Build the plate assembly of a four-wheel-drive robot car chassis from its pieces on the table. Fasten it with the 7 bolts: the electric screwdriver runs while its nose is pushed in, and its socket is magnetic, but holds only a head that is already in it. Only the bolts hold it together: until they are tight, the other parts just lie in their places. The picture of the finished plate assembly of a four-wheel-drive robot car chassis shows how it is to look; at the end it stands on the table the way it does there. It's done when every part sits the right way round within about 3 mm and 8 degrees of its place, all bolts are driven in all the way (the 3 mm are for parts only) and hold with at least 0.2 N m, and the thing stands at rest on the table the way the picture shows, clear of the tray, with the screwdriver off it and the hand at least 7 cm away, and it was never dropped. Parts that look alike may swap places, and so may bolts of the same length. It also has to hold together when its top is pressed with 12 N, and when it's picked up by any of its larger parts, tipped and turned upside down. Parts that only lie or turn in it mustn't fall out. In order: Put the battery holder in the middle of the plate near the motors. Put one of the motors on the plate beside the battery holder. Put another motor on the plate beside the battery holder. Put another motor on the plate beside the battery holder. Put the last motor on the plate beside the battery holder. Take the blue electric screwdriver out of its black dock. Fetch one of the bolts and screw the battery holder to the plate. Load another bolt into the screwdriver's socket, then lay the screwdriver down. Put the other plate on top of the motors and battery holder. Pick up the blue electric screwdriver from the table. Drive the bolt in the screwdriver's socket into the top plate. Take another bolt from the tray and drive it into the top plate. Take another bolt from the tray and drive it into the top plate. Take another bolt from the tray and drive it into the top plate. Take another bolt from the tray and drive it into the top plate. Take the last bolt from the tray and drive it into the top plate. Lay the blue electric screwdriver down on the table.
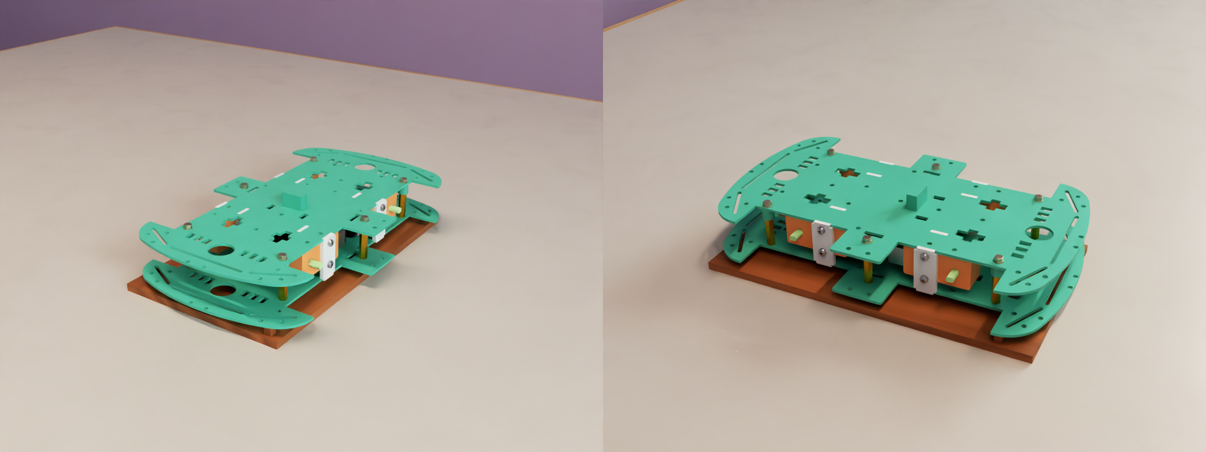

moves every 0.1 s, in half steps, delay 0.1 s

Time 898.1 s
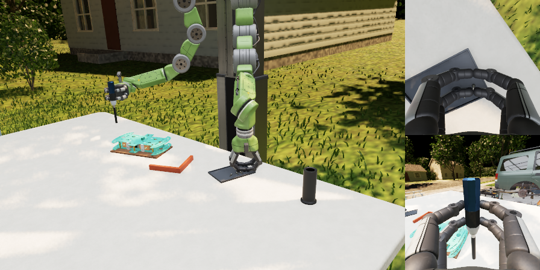C519 R387579644490502401401501510021t519481645i518518645m482518645r482482644e467556709 L533636539504599512600496499000t519506629i518494628m482495627r482509628e539544598

Lm500503499
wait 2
Lm500504499
L498506504m500503499r500493498
L498498504t500497498i500504498m500502499
L498494504t500497499m500502499r500494498
L500490503i500503499
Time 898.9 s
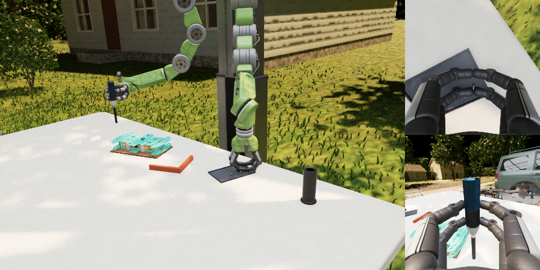C519 R387579644490502401401501510021t519481645i518518645m482518645r482482644e467556709 L532636539504599512600497499000t519506629i518494628m482495628r482509629e539543598

L501486501i500504499m500502500
L503484503
L501482501
L501480501m500503499
L501476501r500496499
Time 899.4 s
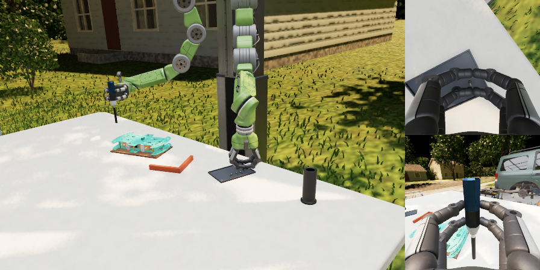C519 R387579643490502401401501510021t519481645i518518645m482518645r482482644e467556709 L532633539503599513600497499000t519506630i518494629m482494629r482507629e540543599

L501478501
L500482503
Lr500496498
hold
hold
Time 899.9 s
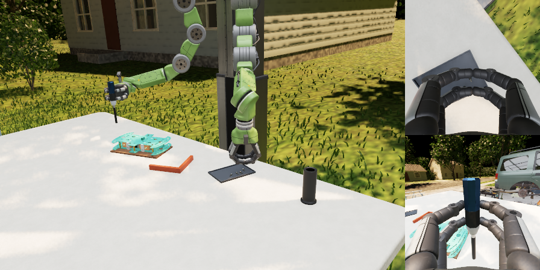C519 R387579643490502401401501510021t519481645i518518645m482518645r482482644e467556709 L532629539503599513600497499000t519506630i518494629m482494629r482507630e540542601

hold
hold
Ri500464479
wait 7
Li500504498
Lt500500499i500500499m500499500r500500499
Lt500505500i500495500m500494501r500505500
Lt500508501i500492501m500492502r500507501
hold
Lr500504501
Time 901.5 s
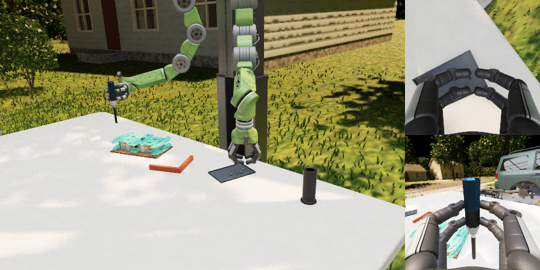C519 R387579643490502401401501510021t519481645i518518645m482518645r482482645e467556709 L532629539503599513600497499008t519512630i518488630m482488630r482512630e540542601

Lm500498500
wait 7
L503494497
L502490490
L501480480
L500472470
